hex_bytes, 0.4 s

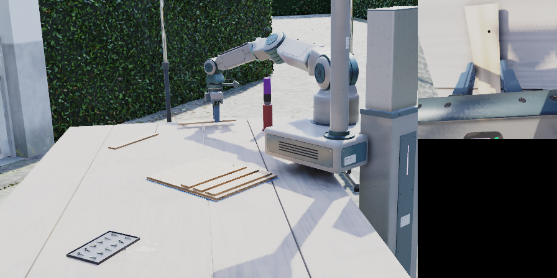R 8 546 2452, 0 100 0, 12 0 -99, 37. Base. Camera 574, -1 25 97, 100 4 0

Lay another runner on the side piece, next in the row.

6E1AAB5D280D80474BC15800800800
